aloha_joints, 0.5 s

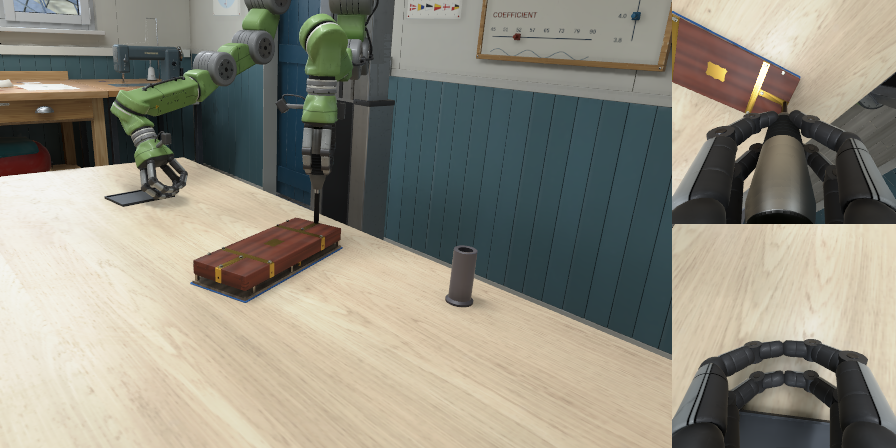R joints -15 23 34 22 66 -98 23, 545 77 26, -15 56 -81, 97 26 0, 0, tips 18 -6 130, 18 5 130, -18 6 130, -18 -7 130. L joints 42 -16 93 28 48 -131 49, 405 488 166, 1 1 -100, -73 -68 -2, 10, tips 20 13 144, 18 -14 145, -18 -11 144, -18 12 144. Torso joints 713. Base. Camera 1109 1362 423, -62 -72 -32, -76 64 5
[0.729, -0.278, 1.618, 0.494, 0.832, -2.294, 0.853, 0.08, 0.020, 0.013, 0.144, 0.018, -0.014, 0.145, -0.018, -0.011, 0.144, -0.018, 0.012, 0.144, -0.259, 0.397, 0.596, 0.391, 1.151, -1.705, 0.410, 0.00, 0.018, -0.006, 0.130, 0.018, 0.005, 0.130, -0.018, 0.006, 0.130, -0.018, -0.007, 0.130, 0.713, 0.000, 0.000, 0.000]

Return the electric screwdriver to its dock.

[0.727, -0.278, 1.650, 0.503, 0.874, -2.362, 0.900, 0.00, 0.018, -0.004, 0.136, 0.018, 0.012, 0.132, -0.018, 0.012, 0.132, -0.018, -0.012, 0.132, -0.258, 0.374, 0.631, 0.402, 1.159, -1.726, 0.431, 0.00, 0.018, -0.005, 0.129, 0.018, 0.003, 0.129, -0.018, 0.003, 0.129, -0.018, -0.004, 0.129, 0.707, 0.000, 0.000, 0.000]
